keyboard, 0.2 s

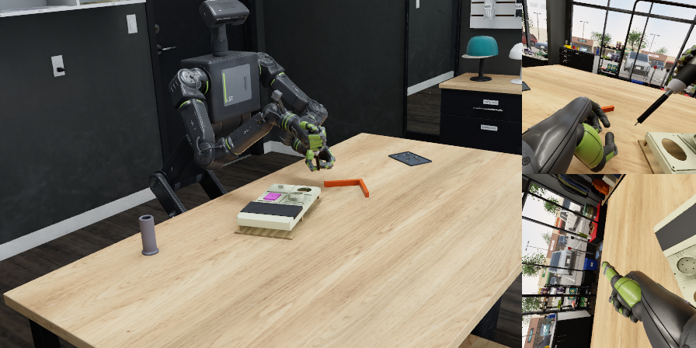R 192 483 1789, 97 -6 -22, -15 52 -84, 0, tips 66 95 80, 22 39 76, 5 34 72, -11 33 71, -29 43 75. L 170 666 1954, 1 60 -80, -96 22 15, 2, tips 17 -35 106, 18 -59 107, 6 -44 73, -10 -40 66, -21 -39 59. Base. Camera 731, -2 32 95, 100 6 0

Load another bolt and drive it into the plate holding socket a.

R> a29 r13 s6 k11 j3 L> a30 f5 s25 i5 e4 j5 x1 middle 0 1 1
